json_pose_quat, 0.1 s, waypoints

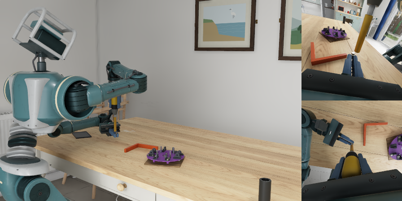R 461 20 239, 1 1 -100, 41 -91 0, 36. L 472 28 77, -34 -92 -22, -94 34 0, 4. Base. Camera -783 -1405 543, 72 68 -14, 68 -73 0
{"right": {"position": [0.461, 0.020, 0.239], "rotation": [0.003, -0.978, -0.208, -0.006], "gripper": 0.036}, "left": {"position": [0.472, 0.028, 0.077], "rotation": [0.511, 0.447, -0.641, 0.357], "gripper": 0.004}, "base": [0.000, 0.000, 0.000]}

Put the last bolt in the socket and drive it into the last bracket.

{"right": {"position": [0.461, 0.020, 0.240], "rotation": [0.002, -0.978, -0.207, -0.006], "gripper": 0.000}, "left": {"position": [0.472, 0.028, 0.076], "rotation": [0.511, 0.448, -0.642, 0.357], "gripper": 0.000}, "base": [0.000, 0.001, 0.000]}
